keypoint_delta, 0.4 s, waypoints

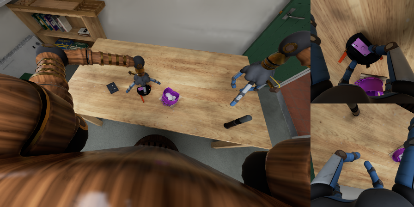R 509 531 356, -1 100 0, -81 -1 59, 24, tips 0 -22 179, 146 0 157, 0 22 179, -146 0 157. L -103 778 515, 3 100 -6, -29 7 96, 58, tips 0 39 179, 146 0 157, 0 -39 179, -146 0 157. Base. Camera 828, 0 90 43, 100 0 0

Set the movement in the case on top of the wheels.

R500500501504500496497500501t500500500i500500500m500500500r501500500 L500500500504500488497502512t500495498i492500507m500508497r507500506 B500500500
